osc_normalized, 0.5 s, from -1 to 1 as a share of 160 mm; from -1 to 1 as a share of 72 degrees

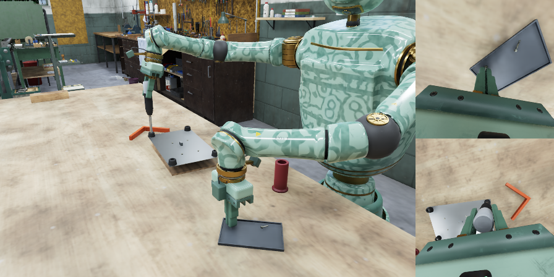R 612 -477 975, 27 0 -96, 0 -100 0, 31. L 613 122 779, 0 1 -100, -1 100 1, 2. Base. Camera 959 655 1251, -44 -82 -37, -88 48 -2

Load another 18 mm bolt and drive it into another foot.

[-0.001, 0.001, -0.015, 0.000, 0.000, 0.000, 0.99, -0.117, -0.105, 0.154, -0.196, 0.033, 0.207, 0.94, 0.000, 0.000, 0.000]
